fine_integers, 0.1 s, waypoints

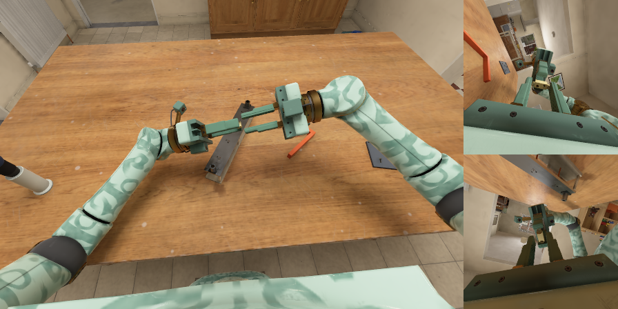R 469 -70 179, 0 97 -26, -87 -13 -48, 23. L 470 -39 172, 0 -97 25, -49 21 84, 35. Base. Camera 171 -6 515, 54 -5 -84, -8 -100 0
46943,-6956,17926,-16453,9507,7319,2333,46964,-3902,17202,12914,-3427,4385,3502,0,0,0

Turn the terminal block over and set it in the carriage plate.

46970,-6057,17674,-16513,9661,7274,2333,46909,-3905,17203,12951,-3421,4321,23,6,11,-1
